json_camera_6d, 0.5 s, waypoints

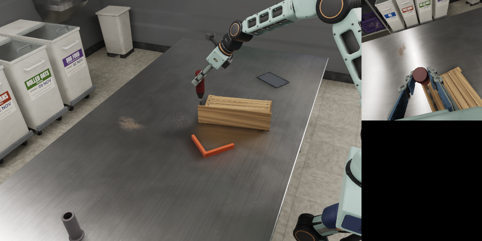R 77 -177 1306, -49 49 72, 46 -55 70, 36. Base. Camera 859, -6 -80 -59
{"arm": {"position": [0.077, -0.177, 1.306], "rotation": [-0.737, -0.675, -0.044, 0.461, -0.549, 0.697], "gripper": 0.036}, "base": [0.000, 0.000, 0.000]}

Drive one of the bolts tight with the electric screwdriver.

{"arm": {"position": [0.086, -0.170, 1.307], "rotation": [-0.736, -0.675, -0.044, 0.462, -0.549, 0.697], "gripper": 0.000}, "base": [0.000, 0.000, 0.000]}
